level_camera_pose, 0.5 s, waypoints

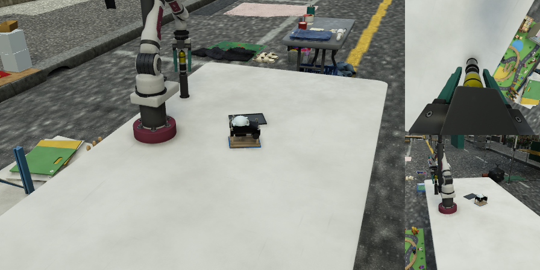R -115 636 1836, -1 99 -15, -100 0 10, 51. Camera 1535, -2 47 88, 100 4 0
R471659709499599485400500510051

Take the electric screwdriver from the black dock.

R471659709499599485400500510000
